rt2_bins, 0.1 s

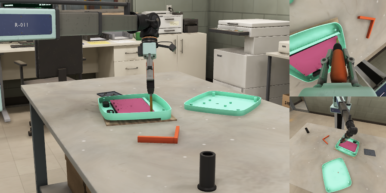R 741 244 157, -15 -36 -92, -41 -82 39, 30. Base. Camera 56 -1239 473, 40 89 -23, 91 -41 -1

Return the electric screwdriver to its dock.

0 128 128 128 128 128 128 202 128 128 128
